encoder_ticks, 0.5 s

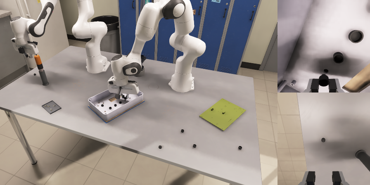R joints -140 31 80 138 -45 46 -207, 315 -770 168, 0 0 -100, 0 100 0, 27. L joints 28 20 15 143 -26 25 70, 368 52 45, 0 14 -99, 6 -99 -14, 16. Camera 1345 541 880, -75 -30 -59, -37 93 -1
455,2400,2961,3616,1535,2571,-303,27,2365,2278,2219,3678,1748,2334,2846,16

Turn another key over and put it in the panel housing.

535,2495,2854,3590,1402,2563,-226,27,2365,2278,2219,3678,1748,2334,2846,0
